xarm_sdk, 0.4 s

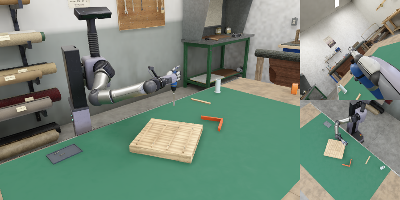R 377 -481 315, 59 80 10, 80 -59 3, 0, tips 56 79 67, 19 50 80, 4 44 78, -10 48 77. Base. Camera -246 -1596 654, 37 86 -37, 91 -41 -4
arm.set_servo_cartesian([377.2, -480.6, 315.4, 15.4, -84.3, -141.7])
arm.set_gripper_position(0)
arm.move_thumb(56.1, 79.1, 66.6)
arm.move_index(19.1, 49.6, 79.9)
arm.move_middle(4.2, 44.2, 78.0)
arm.move_ring(-10.5, 48.4, 76.9)
base.move(0.0, 0.0, 0.0)

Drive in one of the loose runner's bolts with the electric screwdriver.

arm.set_servo_cartesian([346.7, -592.0, 316.3, 13.9, -84.1, -158.8])
arm.set_gripper_position(6)
arm.move_thumb(53.6, 80.8, 67.4)
arm.move_index(18.9, 47.7, 77.2)
arm.move_middle(4.1, 43.3, 75.0)
arm.move_ring(-10.3, 47.8, 75.0)
base.move(-0.1, 0.0, 0.0)
